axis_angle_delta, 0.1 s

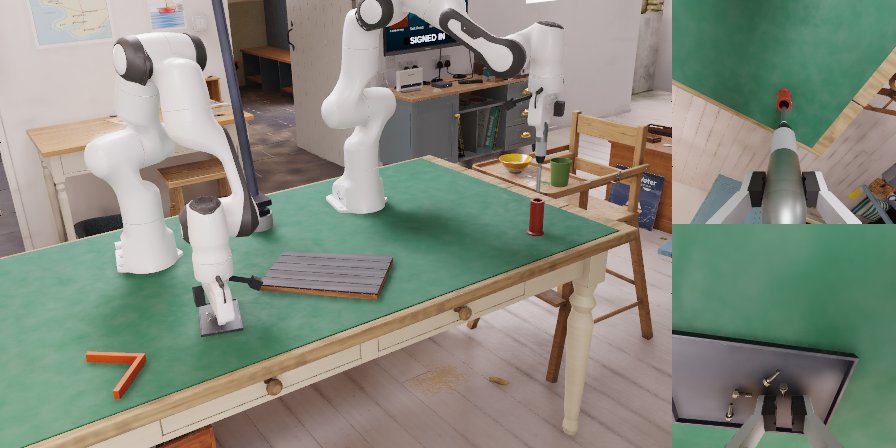R 497 -321 20, 0 0 -100, 99 -16 0, 12. L 559 636 308, 0 0 -100, -50 87 0, 30. Camera 1823 -744 797, -81 45 -38, 51 86 -5

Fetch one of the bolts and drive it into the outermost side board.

right position: 0.0 0.0 -0.2
left position: 0.0 0.0 0.1; gripper: 0.0
